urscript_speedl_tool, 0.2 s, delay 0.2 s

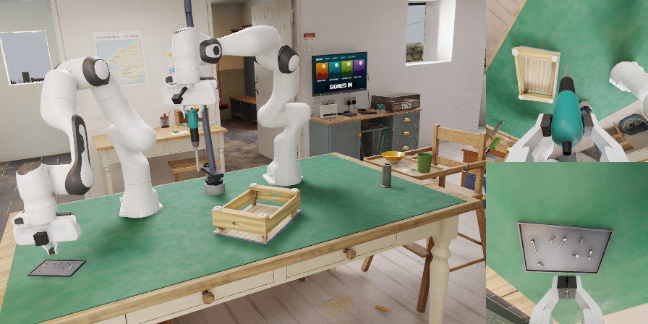R -646 580 1170, 5 100 3, 100 -5 -4, 2. L -188 207 1400, 1 100 0, -93 1 36, 35. Camera 650, -2 27 96, 100 6 0

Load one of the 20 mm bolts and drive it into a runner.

speedl(in_tool([0.107, 0.097, -0.013, -0.30, 0.39, 1.40]), a=5) # right
rq_move(254) # right
speedl(in_tool([0.014, 0.010, 0.040, 0.00, 0.00, 0.00]), a=5) # left
rq_move(176) # left
